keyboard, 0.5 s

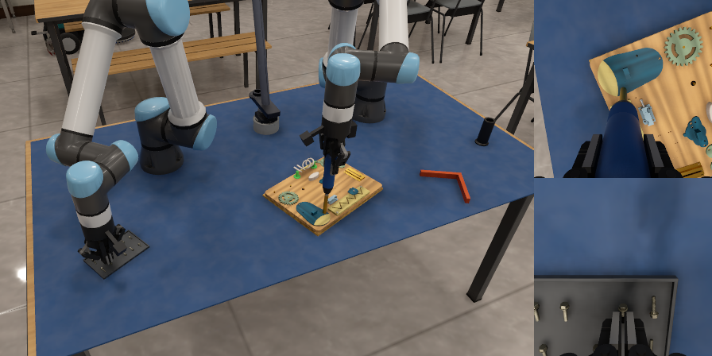R -417 893 778, -5 100 5, -64 0 -76, 2. L 179 719 957, -1 100 0, -36 0 93, 32. Camera 925, 0 63 78, 100 -1 0

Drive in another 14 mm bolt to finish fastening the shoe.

R> d42 r32 w33 q8 l10 x2 L> a31 r70 w11 x32
